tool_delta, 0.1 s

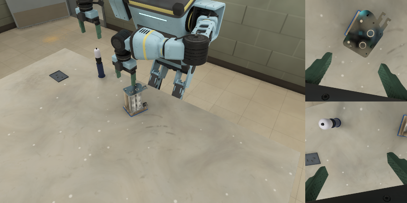R -320 492 1067, 0 100 0, 81 0 -58, 110. L -129 624 844, -1 100 4, 79 3 -62, 86. Base. Camera 853, 0 67 74, 100 0 0

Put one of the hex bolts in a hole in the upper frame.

R500500500 L478496503502501483500 B500500500
